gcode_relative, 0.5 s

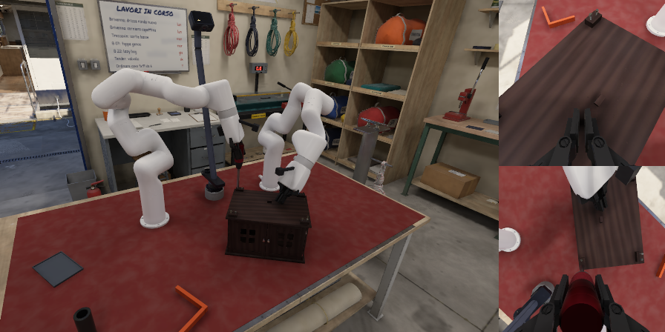R 262 -19 354, 23 22 -95, 70 -72 0, 36. L 436 78 204, 0 -60 -80, -100 0 -1, 8. Camera 1111 -556 762, -74 52 -42, 55 83 5

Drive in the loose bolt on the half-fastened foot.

T1 G91 G1 X-0.3 Y-0.2 Z-0.4 A0.0 B0.0 C0.0 S26.7
T2 G91 G1 X0.0 Y0.0 Z0.0 A0.0 B0.0 C0.0 S8.6
